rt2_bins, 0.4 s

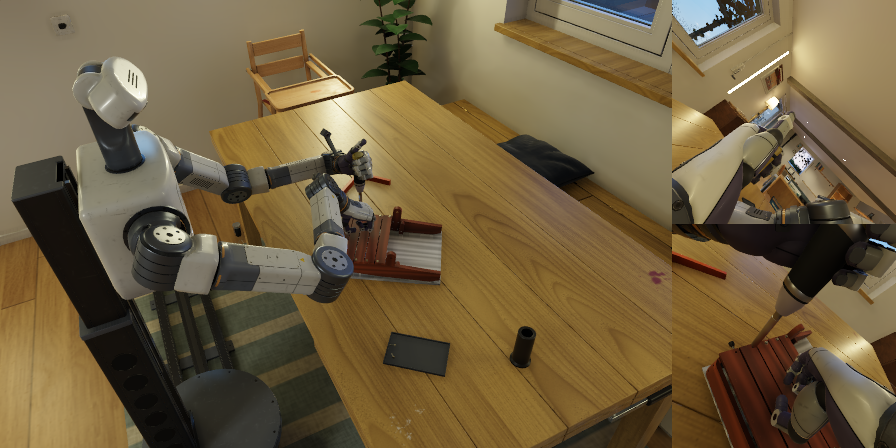R 590 53 67, 0 0 -100, 100 -5 0, 7, tips 18 31 106, 18 63 107, 6 43 74, -10 40 66, -21 39 59. L 598 87 268, -53 -82 23, -83 44 -33, 0, tips 69 -93 80, 22 -49 86, 5 -42 80, -11 -41 78, -29 -44 74. Base. Camera 132 -1002 1037, 27 73 -63, 92 -40 -7

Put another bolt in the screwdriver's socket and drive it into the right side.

0 128 128 128 128 128 128 236 128 128 128 128 128 128 128 128 128 128 128 128 128 128 128 128 128 125 128 128 128 255 128 128 128 128 128 128 128 128 128 128 128 128 128 128 128 128 128 128
